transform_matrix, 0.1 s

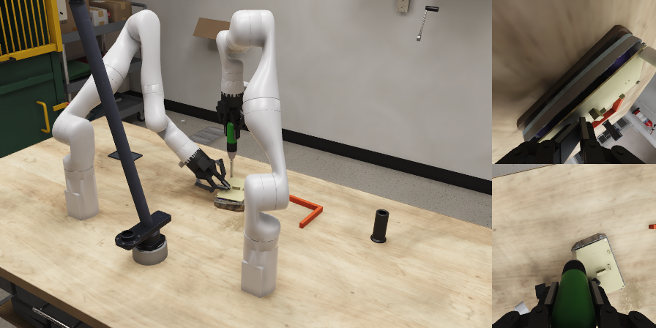R 473 29 216, 2 1 -100, -18 -98 -2, 36. L 379 3 54, 19 -73 -66, 80 -27 53, 12. Camera -912 -861 917, 77 46 -45, 52 -85 2
right matrix: 0.983 -0.184 0.022 0.473 -0.184 -0.983 0.013 0.029 0.020 -0.017 -1.000 0.216; gripper: 0.036
left matrix: 0.569 0.801 0.189 0.379 0.627 -0.273 -0.730 0.003 -0.533 0.533 -0.657 0.054; gripper: 0.012

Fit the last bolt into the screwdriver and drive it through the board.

right matrix: 0.983 -0.182 0.016 0.472 -0.182 -0.983 0.012 0.028 0.014 -0.015 -1.000 0.209; gripper: 0.026
left matrix: 0.561 0.805 0.193 0.380 0.637 -0.272 -0.721 0.005 -0.528 0.528 -0.665 0.046; gripper: 0.006
